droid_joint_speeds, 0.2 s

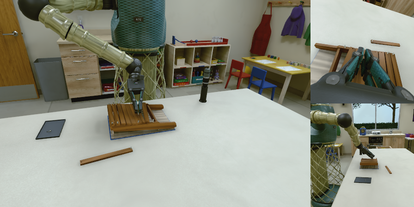R joints 86 27 52 118 12 72 -63, 687 -8 106, 76 9 -65, 12 -99 0, 6. Torso joints 790. Base. Camera 1463 4 517, -89 8 -45, 8 100 2

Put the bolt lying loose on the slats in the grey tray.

[0.00, 0.00, 0.00, 0.00, 0.00, 0.00, 0.00, 1.00, 0.000, 0.000, 0.000, 0.00]
